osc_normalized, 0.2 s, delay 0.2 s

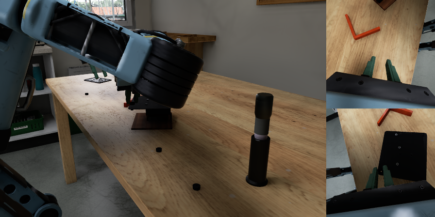R 381 -49 107, 10 56 -82, 99 -17 1, 15. L 401 349 119, 13 -45 -88, -99 -7 -11, 30. Base. Camera 50 -855 356, 46 83 -31, 87 -49 -2

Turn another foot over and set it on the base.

[0.000, 0.000, 0.000, 0.000, 0.000, 0.000, 1.00, -0.075, 0.273, -0.094, 0.227, 0.049, -0.049, 0.45, 0.000, 0.000, 0.000]
